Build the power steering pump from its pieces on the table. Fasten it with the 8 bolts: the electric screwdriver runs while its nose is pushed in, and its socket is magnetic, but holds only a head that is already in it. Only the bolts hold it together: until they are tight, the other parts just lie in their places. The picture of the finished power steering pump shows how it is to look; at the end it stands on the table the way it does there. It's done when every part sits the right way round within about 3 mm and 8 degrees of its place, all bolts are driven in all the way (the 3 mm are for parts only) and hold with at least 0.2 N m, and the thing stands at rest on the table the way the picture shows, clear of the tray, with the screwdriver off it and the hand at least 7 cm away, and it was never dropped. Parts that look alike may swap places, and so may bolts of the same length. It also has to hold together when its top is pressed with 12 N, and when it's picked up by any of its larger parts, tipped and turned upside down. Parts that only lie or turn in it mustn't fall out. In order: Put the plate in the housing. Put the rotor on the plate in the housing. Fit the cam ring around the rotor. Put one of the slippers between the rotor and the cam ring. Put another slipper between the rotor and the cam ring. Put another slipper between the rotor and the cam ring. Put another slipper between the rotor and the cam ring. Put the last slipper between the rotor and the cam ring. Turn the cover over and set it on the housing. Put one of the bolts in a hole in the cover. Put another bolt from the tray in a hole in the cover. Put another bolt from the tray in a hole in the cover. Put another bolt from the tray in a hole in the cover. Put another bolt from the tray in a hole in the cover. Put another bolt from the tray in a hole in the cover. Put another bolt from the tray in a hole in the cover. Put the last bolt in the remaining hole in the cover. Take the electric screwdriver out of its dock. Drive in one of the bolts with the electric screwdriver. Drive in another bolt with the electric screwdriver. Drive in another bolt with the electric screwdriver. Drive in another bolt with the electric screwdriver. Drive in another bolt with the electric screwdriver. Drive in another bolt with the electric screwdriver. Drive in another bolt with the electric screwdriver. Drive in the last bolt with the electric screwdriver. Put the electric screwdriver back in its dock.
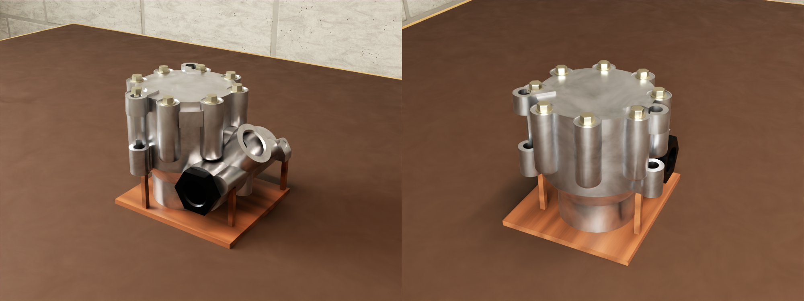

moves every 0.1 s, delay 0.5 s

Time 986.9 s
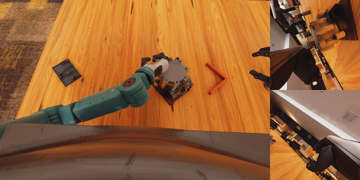C566 R603590313476564573479423561048t515516624i521578625m504579625e606582196 L516605332480542589403504476008t517469606i518437608m507456574e435602267 E503566

L472504504492484495500
L472504504492484495500m500500502
L472504504492484494500e500501497
L471505503493483493500e493498504
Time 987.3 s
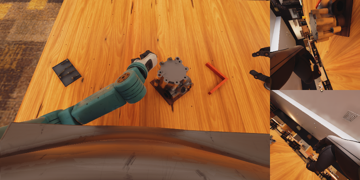C566 R603590313476564573479423561048t515516624i521578625m504579625e606582196 L503606333463555575412504453000t518464605i519442605m507456570e436604263 E503566

L470505504493483493500
L470506505493484493500
L471506504494484492500e493500499
L471507503495484492500e486497505
